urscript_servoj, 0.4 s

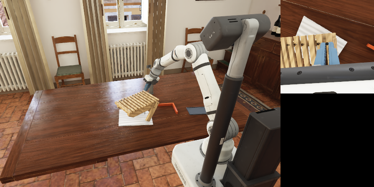R joints -12 34 91 28 42 -28, 671 198 192, 21 36 -91, 38 -89 -26, 6. Torso joints 455. Base. Camera -505 575 874, 83 -23 -50, -27 -96 0
servoj([-0.2062, 0.5879, 1.5941, 0.4843, 0.7279, -0.4831])
rq_move(241)
set_torso([0.455])
set_base([0.000, 0.000, 0.0000])

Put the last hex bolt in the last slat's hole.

servoj([-0.2062, 0.5916, 1.5948, 0.4865, 0.7239, -0.4861])
rq_move(255)
